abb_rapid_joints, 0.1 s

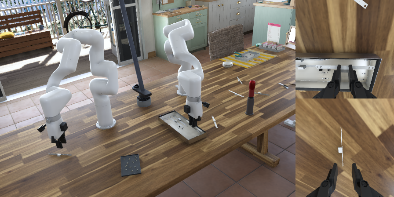R joints -56 -9 -13 153 -2 37 69, 187 -647 85, 0 2 -100, -71 71 1, 34. L joints 69 28 -36 114 24 47 104, 485 26 71, -3 -1 -100, 100 -7 -3, 17. Camera 1476 -857 920, -76 46 -46, 55 83 -8
T_ROB_R: MoveAbsJ [-55.9,-8.9,-12.9,152.9,-2.4,36.8,68.6], vmax, fine, tool0;
T_ROB_R: g_MoveTo 34.0;
T_ROB_L: MoveAbsJ [68.8,27.6,-36.3,113.9,24.5,46.7,104.4], vmax, fine, tool0;
T_ROB_L: g_MoveTo 17.1;

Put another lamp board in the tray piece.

T_ROB_R: MoveAbsJ [-56.6,-6.9,-13.4,153.7,-2.6,33.1,69.5], vmax, fine, tool0;
T_ROB_L: g_MoveTo 9.2;
